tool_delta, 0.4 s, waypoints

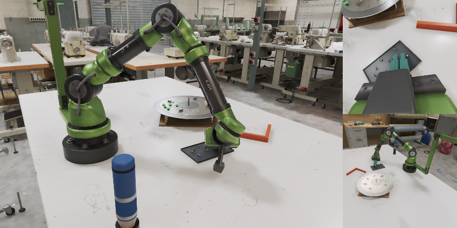R 151 380 729, 3 62 79, 100 0 -3, 6. Camera 401, 0 35 94, 100 -1 0

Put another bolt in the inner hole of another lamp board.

R504500497500500500494
